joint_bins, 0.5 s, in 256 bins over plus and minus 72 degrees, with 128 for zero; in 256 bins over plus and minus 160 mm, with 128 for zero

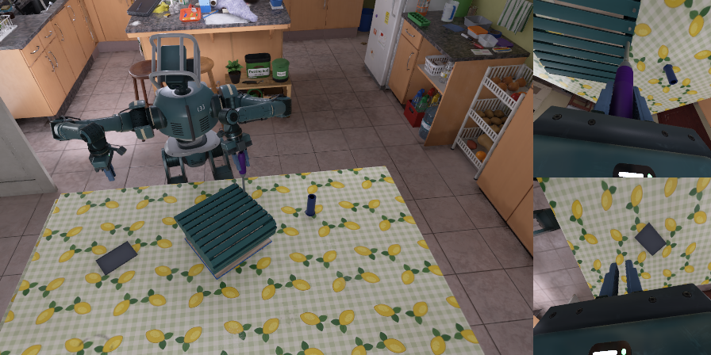R joints 134 67 -107 103 -68 109 -43, 390 -351 351, 0 0 -100, 99 -17 0, 14. L joints 110 35 -82 100 -93 103 -99, 496 153 344, 36 11 -93, -30 95 0, 31. Torso joints 346. Base. Camera 1519 -70 1283, -69 22 -70, 32 95 -2

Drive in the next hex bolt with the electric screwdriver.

128 128 128 128 128 128 128 32 127 128 128 129 127 127 129 2 128 128 128 128
